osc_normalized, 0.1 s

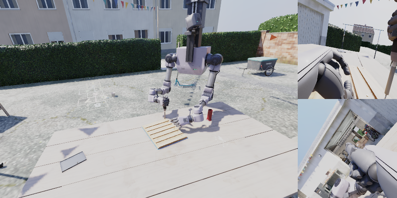R 403 -29 231, -45 89 7, 89 44 10, 0, tips 55 100 78, 21 35 63, 5 32 58, -11 29 53, -26 35 65. L 486 17 63, 4 -84 -55, -89 21 -40, 3, tips 16 -33 108, 22 -59 109, 5 -44 74, -11 -40 66, -27 -38 60. Base. Camera 1407 428 734, -75 -53 -41, -56 83 -5

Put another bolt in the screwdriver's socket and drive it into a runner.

[0.004, -0.004, -0.010, 0.000, 0.000, 0.000, 1.00, 0.000, 0.000, 0.000, 0.000, 0.000, 0.000, 0.000, 0.000, 0.000, 0.000, 0.000, 0.000, 0.000, 0.000, 0.000, 0.000, 0.000, 0.000, 0.000, 0.000, 0.000, 0.93, 0.000, 0.000, 0.000, 0.000, 0.000, 0.000, 0.000, 0.000, 0.000, 0.000, 0.000, 0.000, 0.000, 0.000, 0.000, 0.000, 0.000, 0.000]
